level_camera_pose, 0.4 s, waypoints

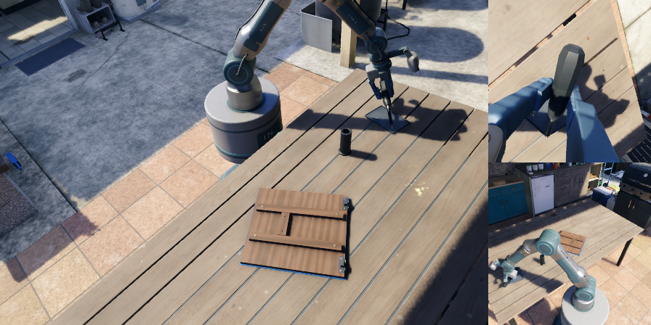R 451 948 1203, 31 95 -6, 94 -32 -15, 29. Base. Camera 1770, -11 72 69, 99 15 0
R613737551531595494594468485029 B500500500

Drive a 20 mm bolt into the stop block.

R618722543522593531591492460000
